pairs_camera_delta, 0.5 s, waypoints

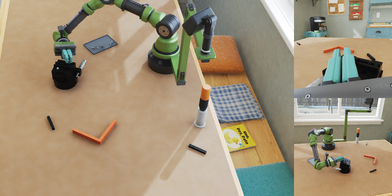R -349 -174 1917, 33 57 -76, -93 7 -36, 7. Camera 1354, 4 -71 -70

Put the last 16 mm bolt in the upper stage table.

position x=+0 y=+2 z=+2 grip=-7
